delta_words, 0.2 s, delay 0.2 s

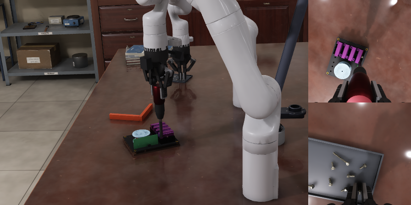R 80 736 2205, 0 100 0, 98 0 -21, 6. L -22 559 1538, 0 100 1, 64 1 -77, 38. Camera 1524, -2 36 93, 100 7 0

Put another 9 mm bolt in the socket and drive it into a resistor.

R up 4 close 1 L right 1 down 9 near 1 tipaway 0 close 10
